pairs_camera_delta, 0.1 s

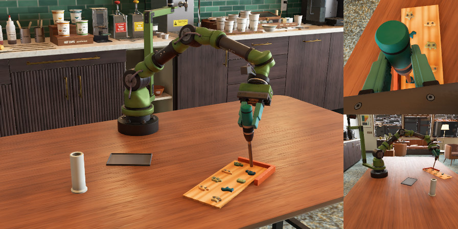R 228 24 1314, -29 89 -36, -88 -9 46, 33. Camera 605, 0 -95 -30

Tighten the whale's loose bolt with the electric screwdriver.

position x=+9 y=-8 z=+17 rotation rx=-6.2 ry=-1.4 rz=+4.6 grip=-33
